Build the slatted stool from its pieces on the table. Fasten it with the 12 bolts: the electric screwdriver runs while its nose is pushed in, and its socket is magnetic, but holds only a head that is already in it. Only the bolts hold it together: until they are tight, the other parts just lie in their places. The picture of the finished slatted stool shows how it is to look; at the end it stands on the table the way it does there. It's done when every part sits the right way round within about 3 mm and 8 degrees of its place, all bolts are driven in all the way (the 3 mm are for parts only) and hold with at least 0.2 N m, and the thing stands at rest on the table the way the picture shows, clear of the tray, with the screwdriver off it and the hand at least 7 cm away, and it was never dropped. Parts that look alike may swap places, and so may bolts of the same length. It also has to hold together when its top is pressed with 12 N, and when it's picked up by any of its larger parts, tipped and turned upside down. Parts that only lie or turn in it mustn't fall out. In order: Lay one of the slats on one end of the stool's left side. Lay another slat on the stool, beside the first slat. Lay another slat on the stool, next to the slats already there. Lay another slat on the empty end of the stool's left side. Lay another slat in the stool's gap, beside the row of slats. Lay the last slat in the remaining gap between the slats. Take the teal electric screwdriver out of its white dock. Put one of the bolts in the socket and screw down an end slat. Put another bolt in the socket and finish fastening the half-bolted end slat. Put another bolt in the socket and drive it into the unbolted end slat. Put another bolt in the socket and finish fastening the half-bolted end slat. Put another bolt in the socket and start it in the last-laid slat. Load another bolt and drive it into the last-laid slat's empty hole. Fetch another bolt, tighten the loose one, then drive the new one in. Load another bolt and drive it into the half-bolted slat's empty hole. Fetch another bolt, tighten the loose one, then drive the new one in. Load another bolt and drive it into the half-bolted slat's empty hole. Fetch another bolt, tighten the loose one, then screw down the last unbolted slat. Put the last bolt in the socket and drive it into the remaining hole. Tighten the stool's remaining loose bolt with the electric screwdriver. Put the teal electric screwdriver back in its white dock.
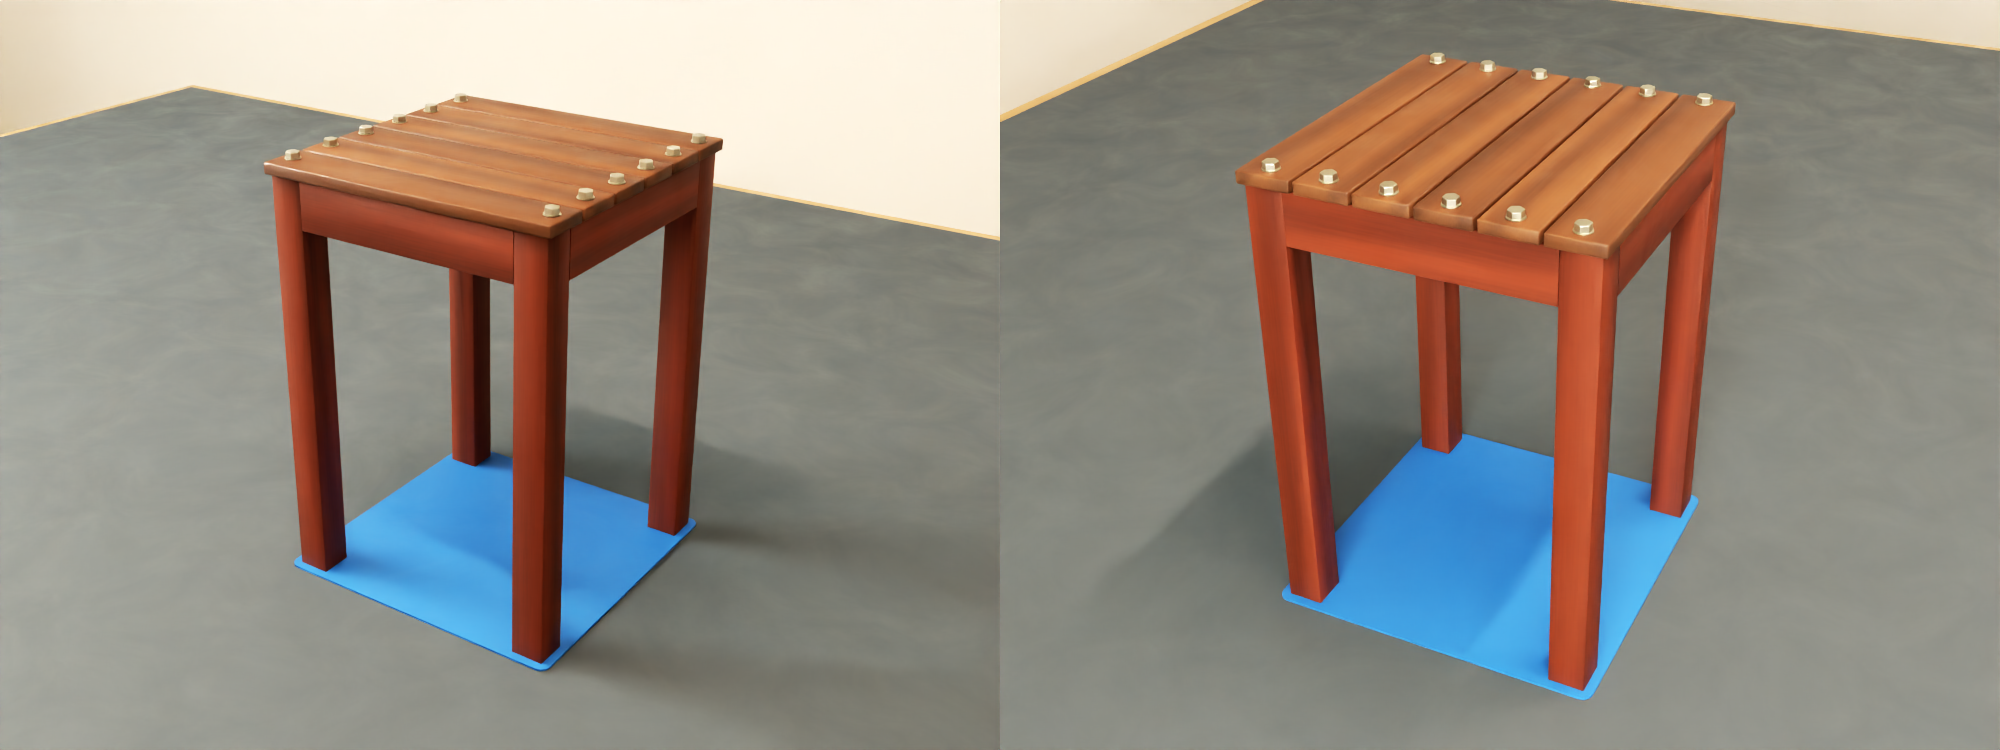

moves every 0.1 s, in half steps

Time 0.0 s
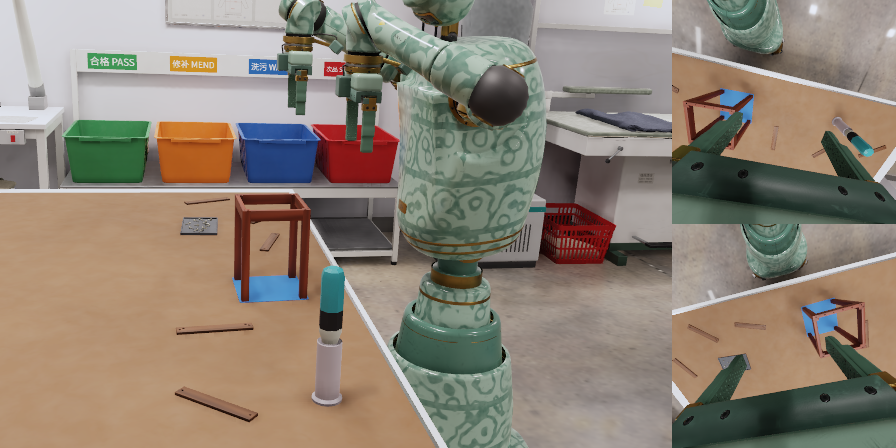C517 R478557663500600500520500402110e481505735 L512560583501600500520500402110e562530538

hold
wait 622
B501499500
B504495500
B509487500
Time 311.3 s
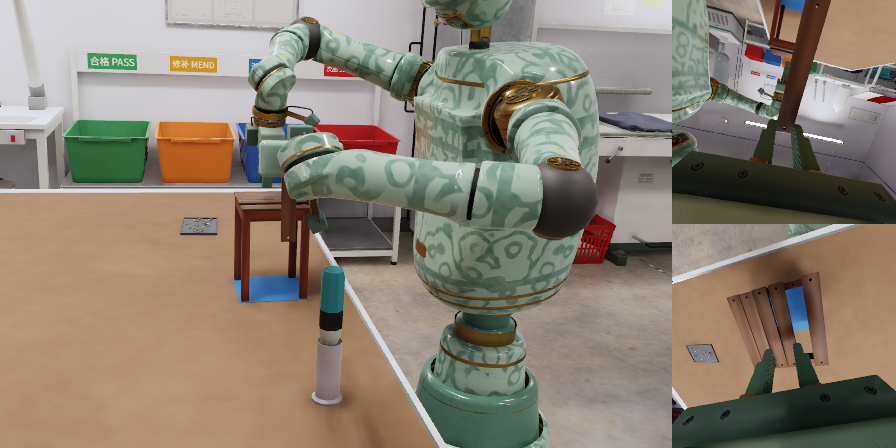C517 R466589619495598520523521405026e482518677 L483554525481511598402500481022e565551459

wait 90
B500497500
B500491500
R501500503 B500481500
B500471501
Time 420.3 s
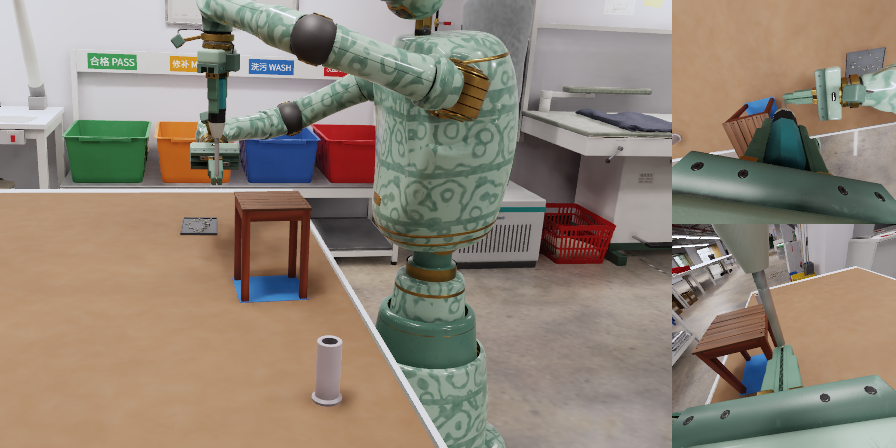C517 R437596647519534408402500480002e470575756 L437557647500600500523500597034e489515599

L502498496
L503500497498500499500
R502498501 L504500500
hold
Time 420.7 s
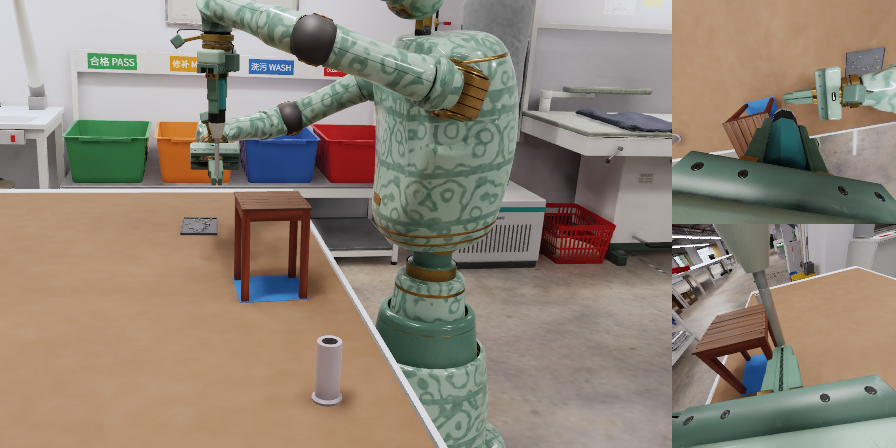C517 R437596647519534408402500479002e470575755 L437557647500600501522500597034e489515598

L504498502
L504498502
L502498501
hold
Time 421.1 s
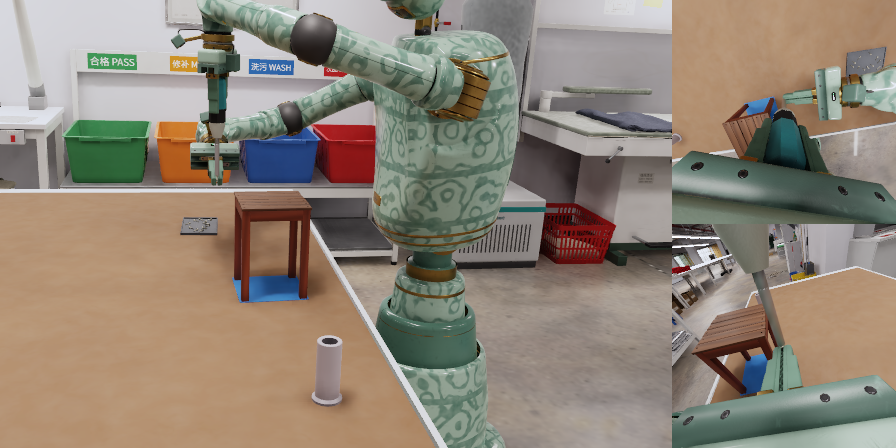C517 R437596647519534408402500479002e470575755 L437557647500600500523500597034e489515599

L502500501
L503500499
L503500499500496500500
L503500499500474500500
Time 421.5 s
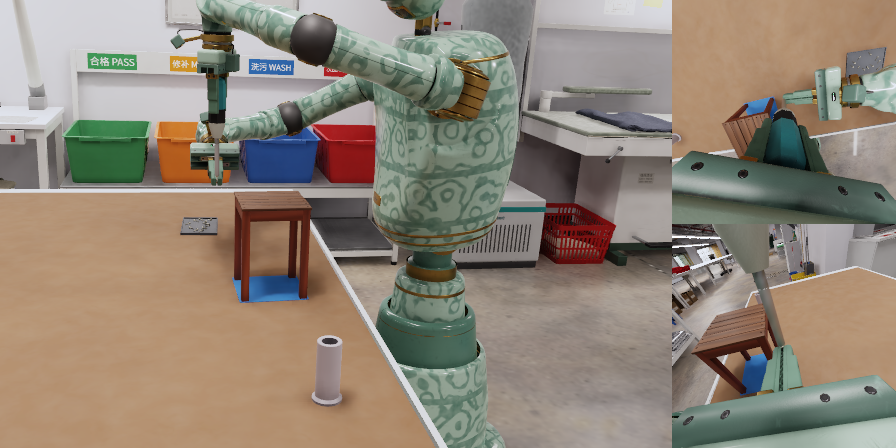C517 R437597647519534408402500480002e470575755 L437557647500600500522500598034e489515598

L504500500498452499500
L504500502498440499500e496516500
Re497502503 L504500502500442500500
L502500501501462498500
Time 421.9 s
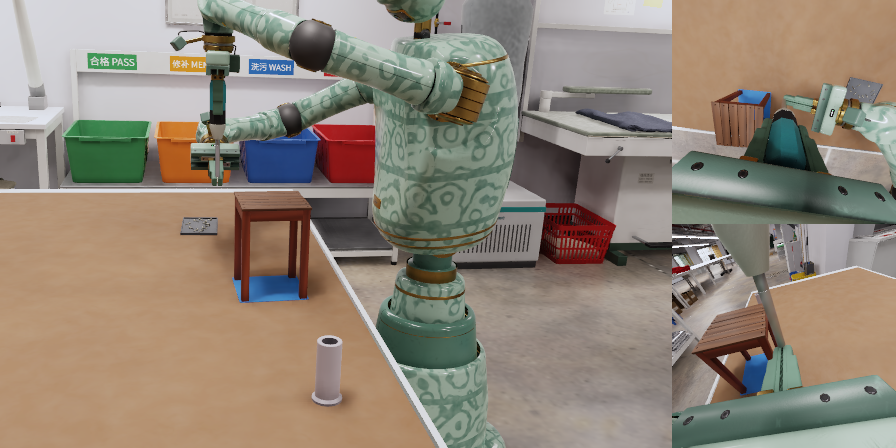C517 R437597647519535408402500480001e469576756 L437558647500600500483500599034e489518598

hold
hold
hold
hold
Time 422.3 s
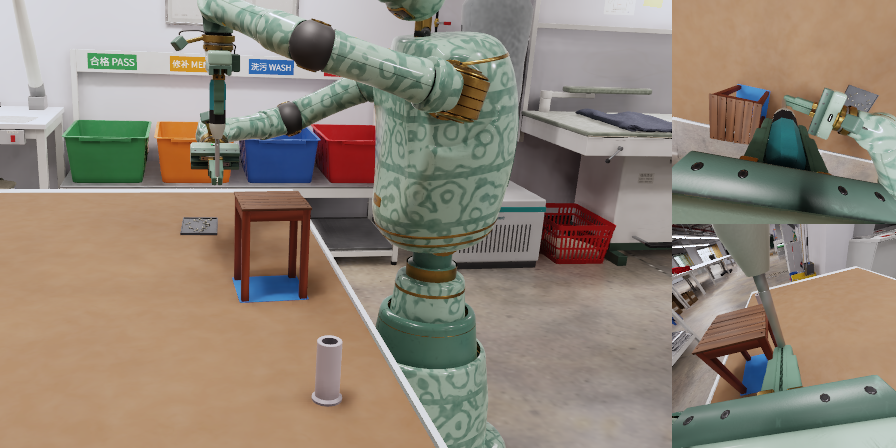C517 R437596647519534408402500479001e469575756 L437558647500600500477500597034e489518598

hold
hold
hold
hold
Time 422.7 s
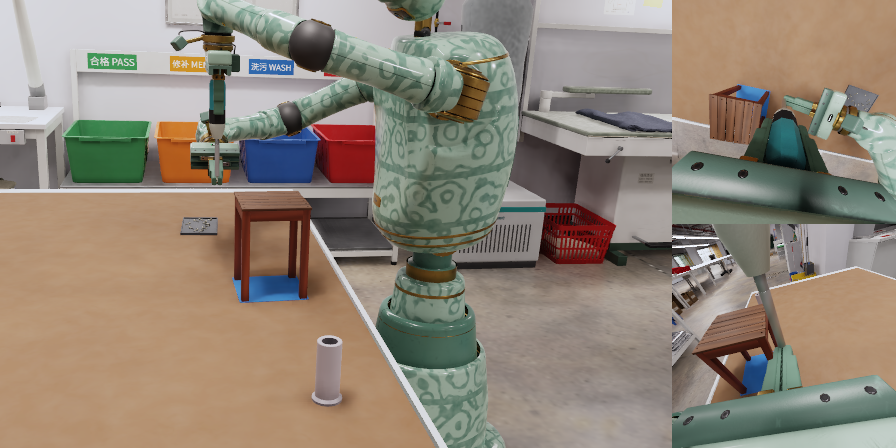C517 R437596647519534408402500479001e469575756 L437558647500600500477500597034e489518598

hold
hold
hold
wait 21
R500500500500502500515
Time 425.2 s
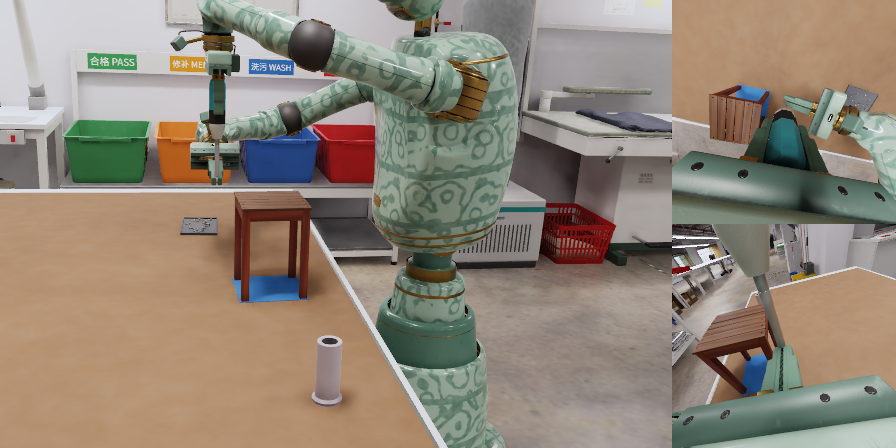C517 R437596647519534408402500480002e469575756 L437558647500600500478500597034e489518598

R500500500500502500507
hold
R503498499
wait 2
R501500503 L503494499
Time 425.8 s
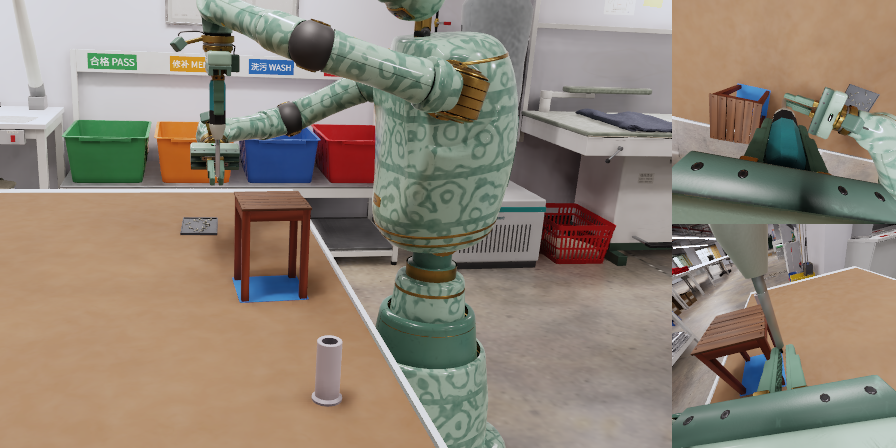C517 R437596647519534408402500480007e469575756 L437558647500600500478500597034e489518598

R500500511503500499500 L503490499
R496504524509504491500 L511486500
R491514544519510478500 L527486499
R486530566532518464500 L546486495
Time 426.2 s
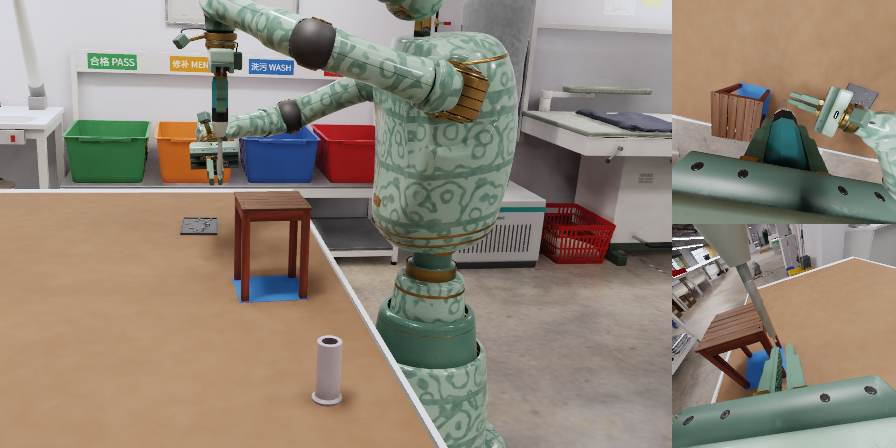C517 R435598652518539410402509484007e469573759 L439556647500600500478500597034e489517597

R482546584545528448500 L570490490
R480558594556536440500 L585492488
R477562599561544438500 L591496488
R477562599562550440500 L591496488
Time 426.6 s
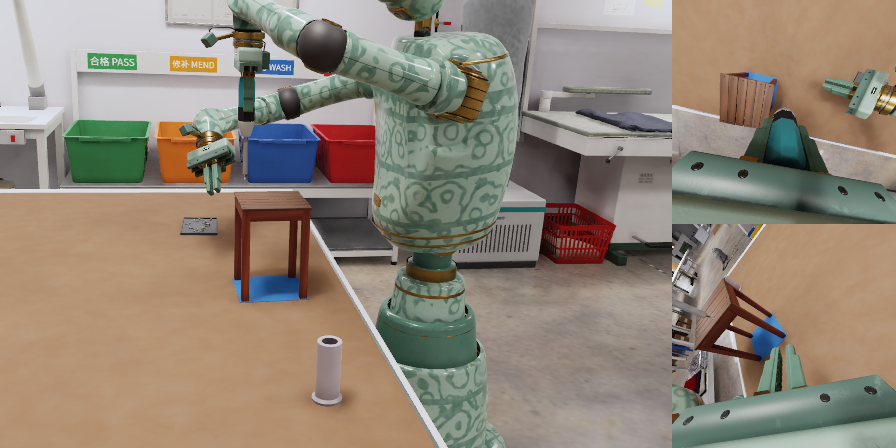C517 R431609671518563424414547518007e468565767 L455555645499600500478500597034e494518585

R476562601562556445500 L591496488
R474562602564560450500 L589494487e519514463
R473562600564566456500 L587494491499500497500
R475560599563570463500 L578496493
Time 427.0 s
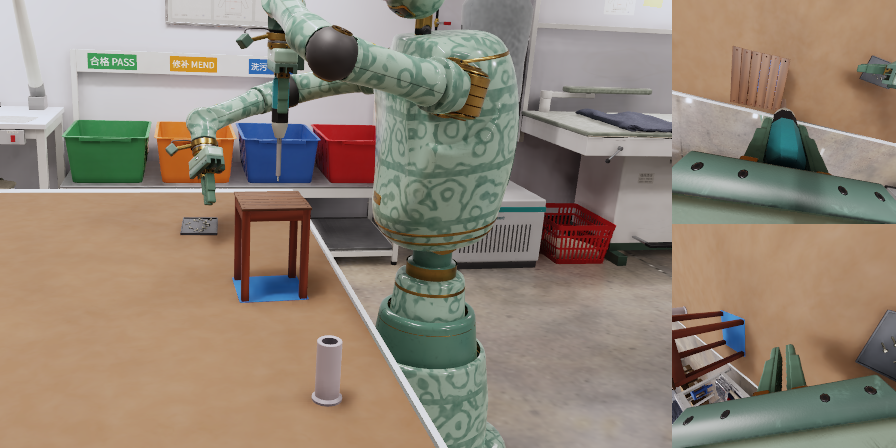C517 R425622692518584449454553572007e467557767 L473555642500600500478500597034e498520577

R476562601562572469500 L560500494
R475554600561574477500 L535498496
R479550596558572484500 L516498498
R484540585551564490500
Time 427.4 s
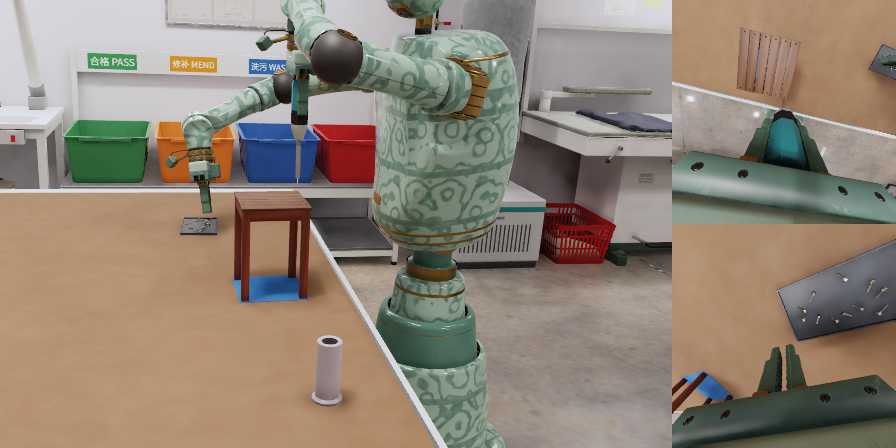C517 R421634713516597479509520598007e465554765 L481555641501600500477500597034e500521574

R487530562538548493500
R490518537526530496500
R495508515513514499500
hold
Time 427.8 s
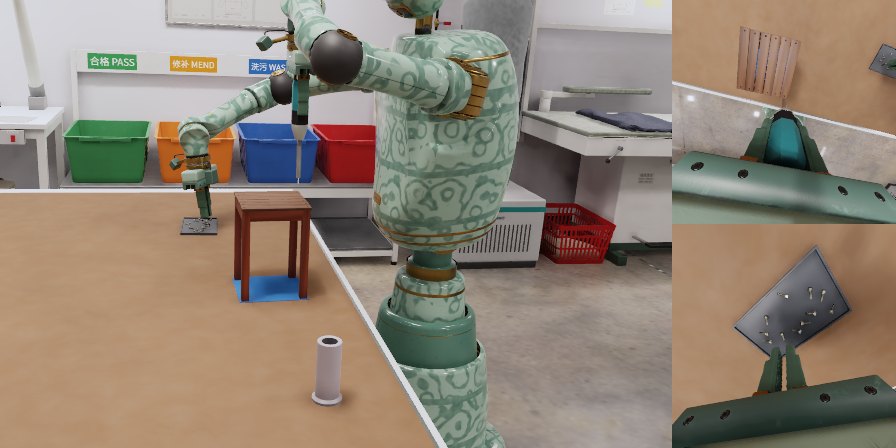C517 R418639722516599495534500594007e464555762 L481555641501600500478500597034e500521574

hold
hold
hold
hold
hold
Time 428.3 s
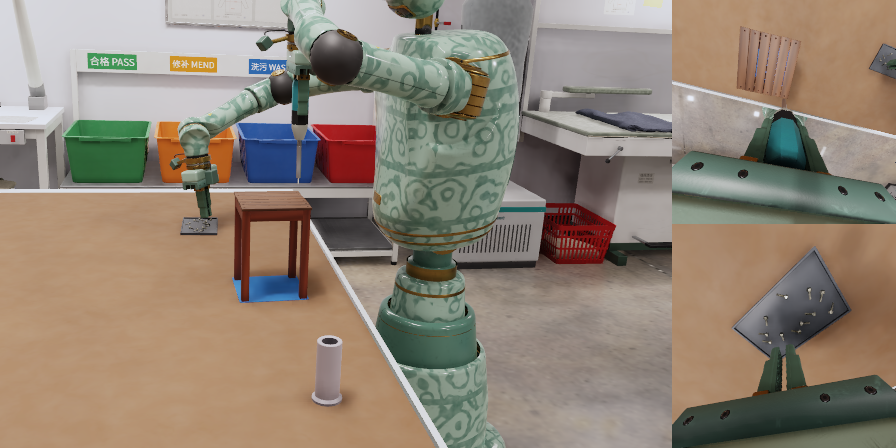C517 R418639722516599495534499594007e464555762 L481555641501600500478500597034e500521574

hold
hold
hold
hold
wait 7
